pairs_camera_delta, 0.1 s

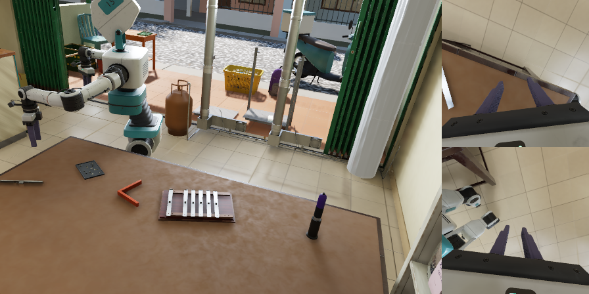R -875 -365 2251, -9 89 46, -72 -38 58, 34. L -943 -31 1742, -9 88 47, -18 -48 86, 66. Base. Camera 1703, 9 -88 -46

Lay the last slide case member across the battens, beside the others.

R: position x=+0 y=+0 z=+0 | L: position x=+7 y=+27 z=-44 rotation rx=-0.3 ry=+0.9 rz=+0.3 | base forward=+0 left=+0 turn_left=+0.0
